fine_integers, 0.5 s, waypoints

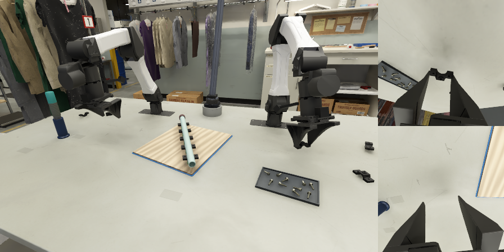R 399 -296 114, -7 0 -100, -1 100 0, 75. L 299 386 47, 27 19 -94, -57 82 0, 48. Camera 971 268 381, -84 -35 -41, -37 93 -4
39876,-29607,11444,207,-30734,-24,7500,29862,38610,4710,-8365,26871,1501,4837

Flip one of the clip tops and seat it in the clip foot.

39874,-29597,11443,211,-30734,-23,7500,42526,28884,9372,-7715,27258,1368,4532
